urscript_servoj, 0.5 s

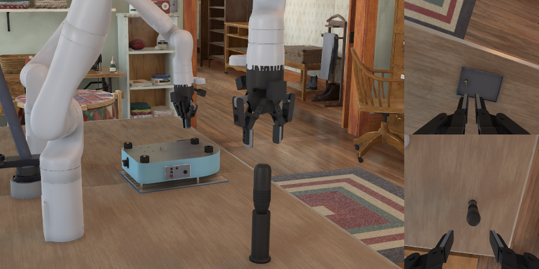R joints -38 24 -3 82 1 74 133, 442 -605 278, 0 0 -100, 99 14 0, 62. L joints -12 43 -7 87 5 47 -14, 599 401 86, 7 -1 -100, 31 -95 3, 12. Camera -65 -1671 565, 32 92 -24, 94 -33 1
servoj([-0.6648, 0.4133, -0.0583, 1.4317, 0.0254, 1.2993, 2.3144]) # right
rq_move(70) # right
servoj([-0.2122, 0.7463, -0.1135, 1.5264, 0.0798, 0.8123, -0.2389]) # left
rq_move(221) # left

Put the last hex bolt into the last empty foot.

servoj([-0.1805, 0.7585, -0.0642, 1.5229, 0.0944, 0.7791, -0.3052]) # left
